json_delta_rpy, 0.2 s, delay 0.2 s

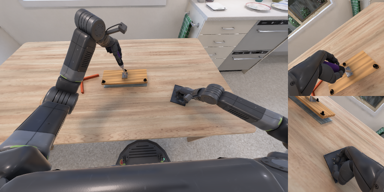R 406 -251 4, -8 16 -98, 97 24 -5, 1, tips 18 35 106, 18 59 108, 6 43 74, -10 40 66, -22 39 60. L 584 108 204, -7 -11 -99, -100 5 6, 21, tips 23 -29 124, 23 -64 125, 5 -64 125, -10 -43 56, -22 -42 51. Base. Head -3 53. Camera 109 -6 554, 53 -3 -85, -6 -100 0

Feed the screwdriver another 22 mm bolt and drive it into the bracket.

{"left": {"position": {"x": 0.7, "y": 10.5, "z": -3.2}, "rotation": {"roll": -4.5, "pitch": -0.1, "yaw": 0.0}, "grip": 0.06}}
